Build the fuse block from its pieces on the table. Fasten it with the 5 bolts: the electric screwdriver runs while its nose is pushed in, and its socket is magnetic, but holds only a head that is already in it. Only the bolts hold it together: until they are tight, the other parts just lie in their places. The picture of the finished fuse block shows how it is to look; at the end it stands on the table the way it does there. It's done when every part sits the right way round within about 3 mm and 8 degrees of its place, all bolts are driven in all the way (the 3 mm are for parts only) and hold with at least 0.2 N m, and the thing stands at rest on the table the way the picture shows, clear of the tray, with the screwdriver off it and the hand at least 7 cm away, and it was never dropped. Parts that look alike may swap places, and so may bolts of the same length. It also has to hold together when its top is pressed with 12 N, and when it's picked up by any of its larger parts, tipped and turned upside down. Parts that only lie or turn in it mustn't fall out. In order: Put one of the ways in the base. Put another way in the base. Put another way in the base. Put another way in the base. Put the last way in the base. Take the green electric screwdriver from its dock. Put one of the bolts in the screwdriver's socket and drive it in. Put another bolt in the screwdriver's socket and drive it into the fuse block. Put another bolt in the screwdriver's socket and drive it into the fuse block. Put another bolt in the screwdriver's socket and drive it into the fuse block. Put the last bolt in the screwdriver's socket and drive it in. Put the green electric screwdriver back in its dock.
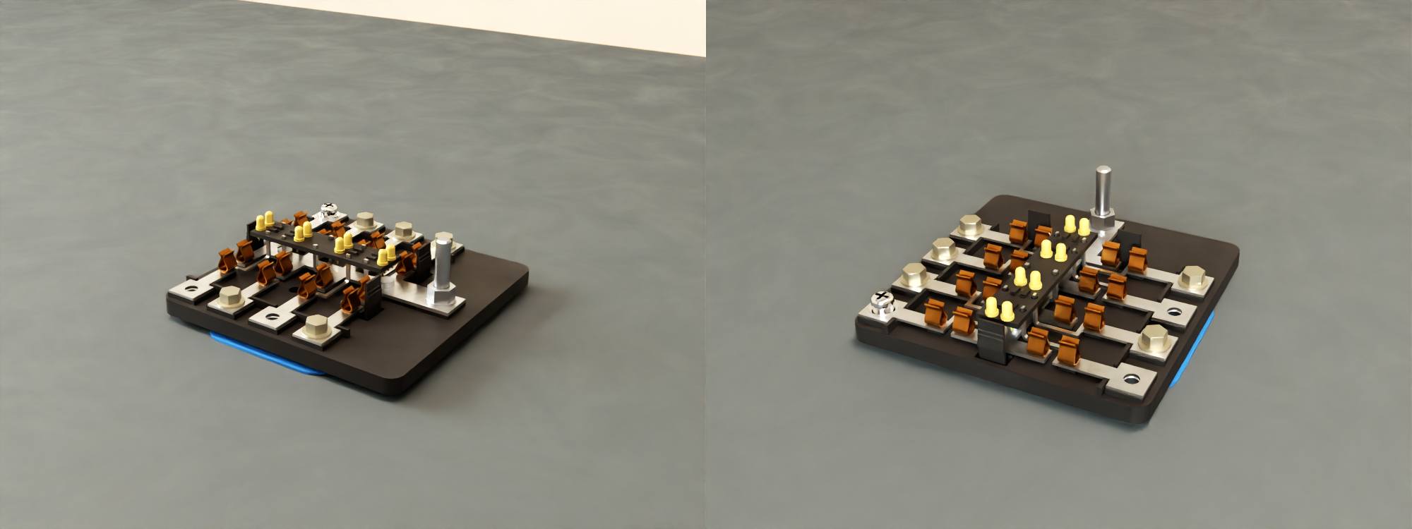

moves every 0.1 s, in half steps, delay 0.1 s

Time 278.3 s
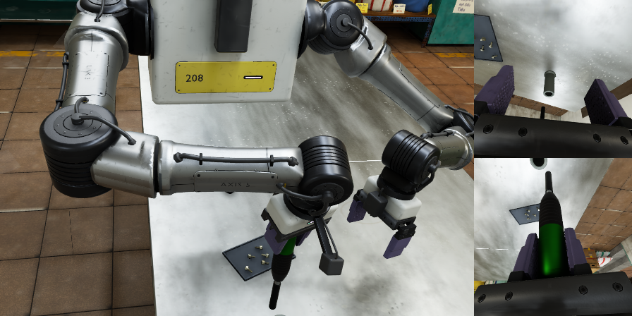C535 R536641396486596524414501448031e462598390 L585661422487599492549500413094e642639485

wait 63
R503498492 L497502500500498500460
R507498476 L489508505500492500460
R510498461498500499500 L473516510500482500460
R511498454 L456528518500468500500e483524496
R507498459 L441538522500448500460e479530492
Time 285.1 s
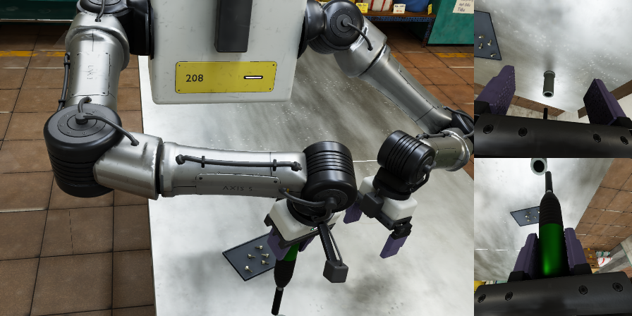C535 R538641392486596524414501448031e463598390 L583662423487599491555500416087e641641485

R504498476 L429546528500428500460e464544489
L420548530500414500460e455550483
R500498500 L420550530500406500460e451548476
L427548527500404500460e454538468
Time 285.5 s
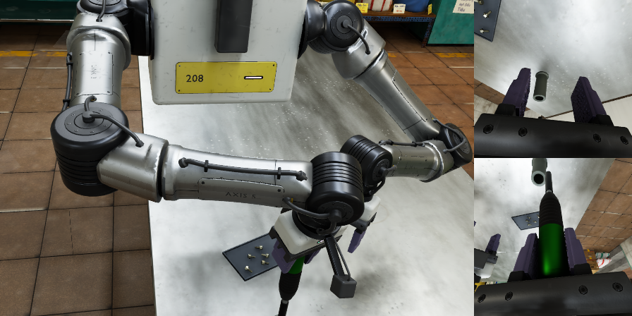C535 R539641386486596524414501448031e465598390 L569671429493599487587500450051e634649482

L431546525499404502467e456530462
L431544525499404502500e453524455
L429546528500404500500e448522452
L428548530500406500500e441524451
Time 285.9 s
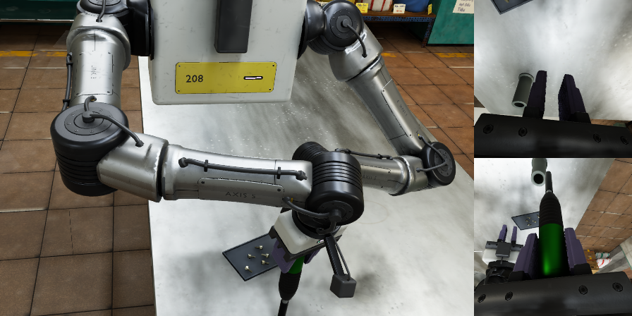C535 R539641386486596524414501448031e465598390 L552682435504599484597500523010e621657472

L424552532500406500500e434526451
L424554532500414500500e432526457
L432550528499430502500e439522469
L446546521499450502500
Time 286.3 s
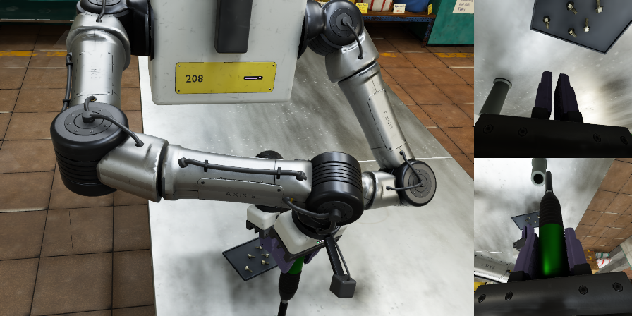C535 R539641386486596524414501448031e465598390 L537693442513599489565500576008e608662464

L472536512502472501500
L488526506502490501500e490510508
hold
hold
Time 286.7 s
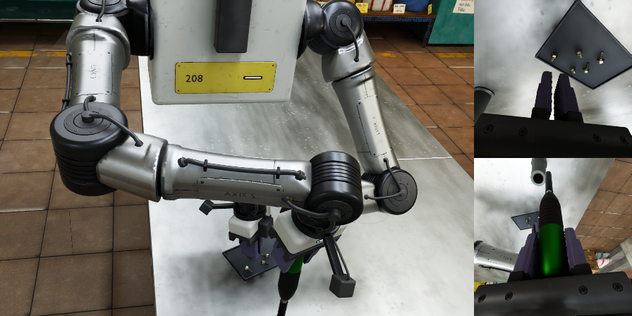C535 R539641387486596524414501448031e465598390 L531699444514599492551500586008e604665465

hold
hold
hold
hold
